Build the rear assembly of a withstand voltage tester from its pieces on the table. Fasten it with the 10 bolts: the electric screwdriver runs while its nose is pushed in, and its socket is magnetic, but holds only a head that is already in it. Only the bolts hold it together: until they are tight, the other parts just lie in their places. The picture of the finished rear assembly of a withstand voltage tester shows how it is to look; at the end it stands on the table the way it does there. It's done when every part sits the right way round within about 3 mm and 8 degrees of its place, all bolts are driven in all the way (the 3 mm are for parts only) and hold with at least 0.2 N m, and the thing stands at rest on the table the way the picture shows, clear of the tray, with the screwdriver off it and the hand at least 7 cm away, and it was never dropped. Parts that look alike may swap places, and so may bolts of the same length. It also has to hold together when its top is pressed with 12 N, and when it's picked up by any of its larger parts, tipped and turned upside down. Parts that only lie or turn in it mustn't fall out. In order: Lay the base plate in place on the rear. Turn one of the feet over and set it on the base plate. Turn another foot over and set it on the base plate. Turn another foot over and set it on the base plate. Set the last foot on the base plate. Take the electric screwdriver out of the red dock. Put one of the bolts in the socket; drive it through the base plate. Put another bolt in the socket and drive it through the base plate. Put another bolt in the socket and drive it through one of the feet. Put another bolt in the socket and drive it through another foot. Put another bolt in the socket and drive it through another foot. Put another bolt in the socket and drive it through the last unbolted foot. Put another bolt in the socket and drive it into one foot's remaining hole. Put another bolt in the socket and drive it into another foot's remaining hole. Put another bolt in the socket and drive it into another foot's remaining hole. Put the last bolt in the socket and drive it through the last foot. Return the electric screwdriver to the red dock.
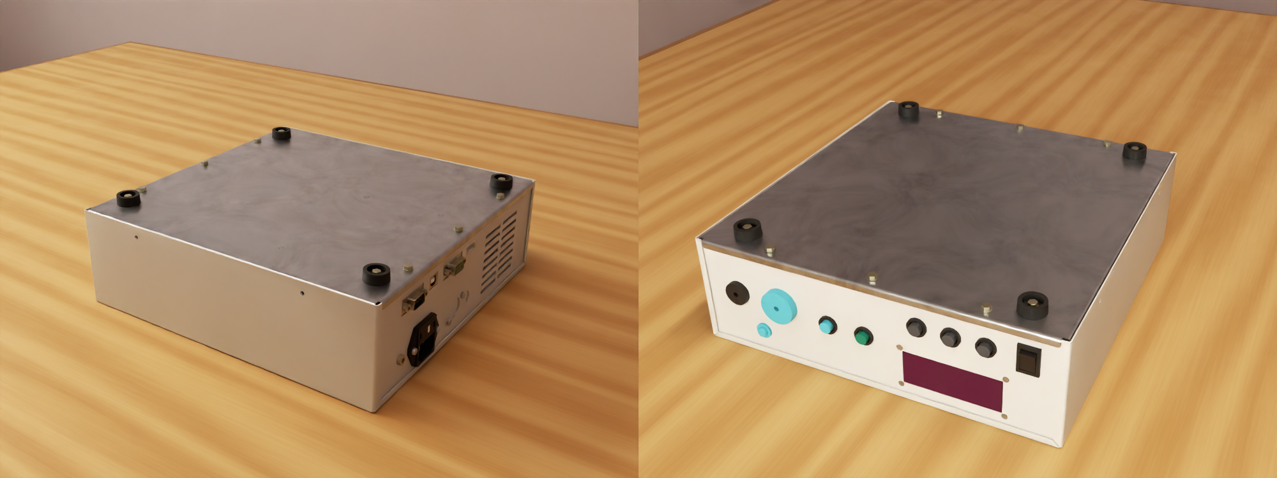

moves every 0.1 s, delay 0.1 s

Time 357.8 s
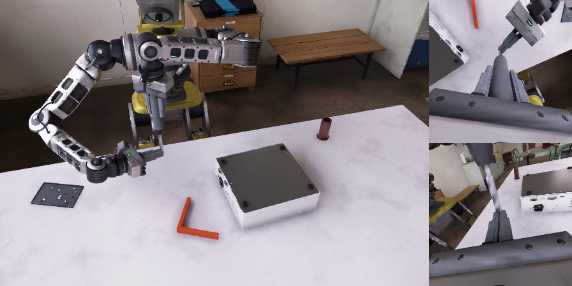C540 R455701477581517557558500418002e357685494 L454661477500600501410500543030e520622502

hold
hold
hold
hold
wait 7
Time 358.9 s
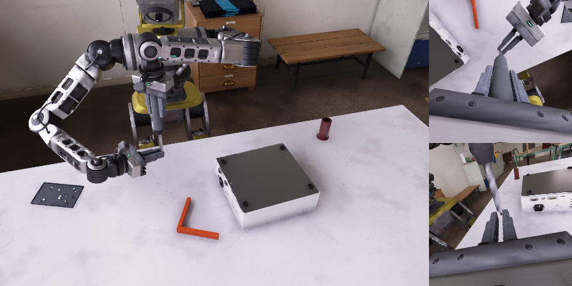C540 R455701478581517557558500418009e357685494 L454661477500600500410500543030e520622502

hold
hold
hold
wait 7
R498500499
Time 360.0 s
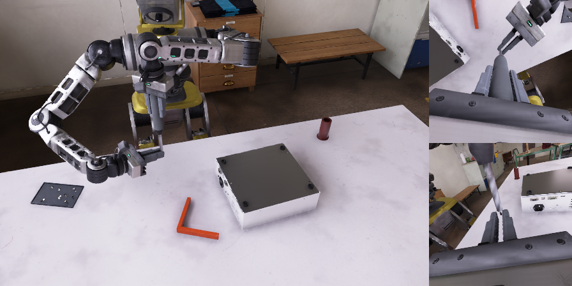C540 R455701478581517557558500418009e357685494 L454661477500600500410500543030e520622502

R496500497 Le500495502
R489501495498500501500 L502497500
R481502494494499502500 L505495500e504490504
R471504493489497503500 L512495501500499500500
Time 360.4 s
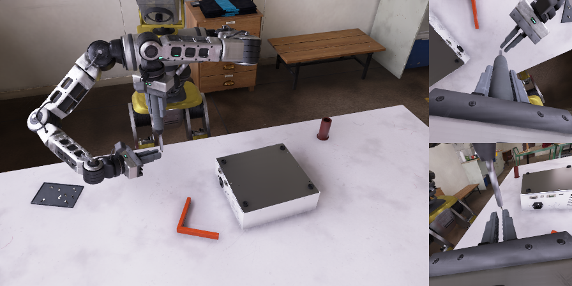C540 R448701475579522557559496419009e355683495 L456660477500600500410500543030e521620503

R461505493483496505500 L521496501500498500500
R454505494478494507500 L532496500500497500500
R449505496475493508500 L542496501500497500500
R448506496475491509500 L548498501500496500500
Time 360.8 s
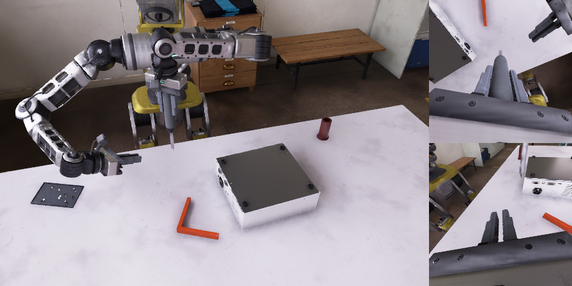C540 R430704473573545552565479427009e345673500 L469659477500600500408500540030e533620507

R447507495475489510500 L550499500501496500500
R448505494476489510500 L550500499501496499500e536497523
R450504495478488510500 L550500499500496499500e534494526
R450504496479487511500 L548499500500496500500
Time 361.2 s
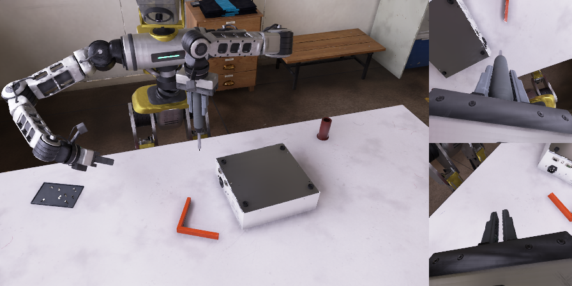C540 R405706470554574539582466453009e336662507 L494660477500600500406500533030e550620516

R448505494479486512500 L546500500500496500500
R449510494479484513500 L545500500500496500500
R451517494480483513500 L547498500500496500500
R455525494482482514500 L550498500500496500500e522505524
